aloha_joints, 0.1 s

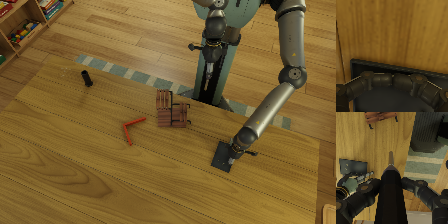R joints 121 9 -104 117 -65 23 9, 389 36 377, 0 6 -100, -98 -19 -1, 22, tips 0 -21 144, 23 77 145, 0 18 145, -23 78 145. L joints 66 25 -99 50 -67 -2 -64, 561 263 2, -13 0 -99, 99 0 -13, 0, tips 0 9 126, 23 -82 143, 0 -6 128, -23 -86 142. Torso joints 835. Base. Camera 1106 123 1143, -50 -20 -85, -37 93 0
[1.147, 0.430, -1.732, 0.866, -1.176, -0.030, -1.120, 0.00, 0.000, 0.009, 0.126, 0.023, -0.082, 0.143, 0.000, -0.006, 0.128, -0.023, -0.086, 0.142, 2.117, 0.165, -1.809, 2.039, -1.131, 0.395, 0.155, 0.17, 0.000, -0.021, 0.144, 0.023, 0.077, 0.145, 0.000, 0.018, 0.145, -0.023, 0.078, 0.145, 0.835, 0.000, 0.000, 0.000]

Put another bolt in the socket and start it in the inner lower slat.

[1.158, 0.469, -1.714, 0.940, -1.191, -0.056, -1.075, 0.00, 0.000, 0.008, 0.127, 0.023, -0.080, 0.144, 0.000, -0.003, 0.127, -0.023, -0.090, 0.139, 2.119, 0.166, -1.806, 2.042, -1.132, 0.396, 0.158, 0.05, 0.000, -0.002, 0.136, 0.023, 0.077, 0.145, 0.000, -0.012, 0.129, -0.023, 0.078, 0.145, 0.835, 0.000, 0.000, 0.000]
